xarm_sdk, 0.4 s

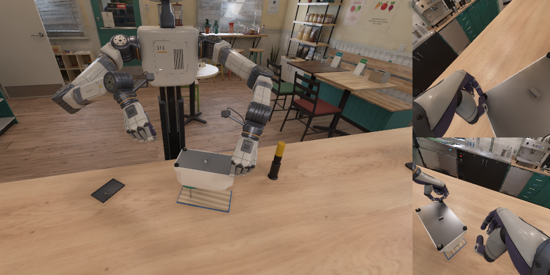R 579 -114 293, 0 42 -91, 100 0 0, 6, tips 18 32 106, 18 62 108, 6 43 74, -10 40 66, -21 39 60. L 710 129 200, -12 -15 -98, -86 50 3, 0, tips 18 -36 106, 19 -52 107, 7 -45 65, -10 -42 57, -22 -41 52. Base. Camera 1192 -97 687, -81 22 -55, 25 97 2
right.set_servo_cartesian([578.8, -114.5, 293.5, 179.9, -24.9, 90.0])
right.set_gripper_position(55)
right.move_thumb(17.7, 31.6, 106.4)
right.move_index(18.0, 62.3, 108.0)
right.move_middle(6.5, 43.1, 74.1)
right.move_ring(-9.9, 40.3, 65.9)
right.move_little(-21.0, 38.7, 59.7)
left.set_servo_cartesian([710.5, 129.4, 199.7, 178.3, -10.6, -119.8])
left.set_gripper_position(0)
left.move_thumb(17.9, -36.0, 106.2)
left.move_index(19.3, -51.9, 107.1)
left.move_middle(6.6, -44.7, 64.8)
left.move_ring(-9.9, -42.1, 57.2)
left.move_little(-21.7, -41.3, 52.2)
base.move(0.0, 0.0, 0.0)

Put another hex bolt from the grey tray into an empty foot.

right.set_servo_cartesian([578.8, -114.5, 291.5, 180.0, -24.9, 90.0])
right.set_gripper_position(59)
right.move_thumb(17.7, 31.4, 106.4)
right.move_index(18.2, 62.6, 107.5)
right.move_middle(6.4, 43.2, 74.3)
right.move_little(-20.8, 38.6, 59.7)
left.set_servo_cartesian([710.5, 129.4, 197.7, 178.3, -10.6, -119.8])
left.set_gripper_position(3)
left.move_thumb(18.8, -40.0, 105.1)
left.move_index(20.1, -48.1, 104.5)
left.move_middle(6.6, -44.8, 64.9)
left.move_ring(-9.9, -41.8, 57.4)
left.move_little(-21.4, -41.0, 52.4)
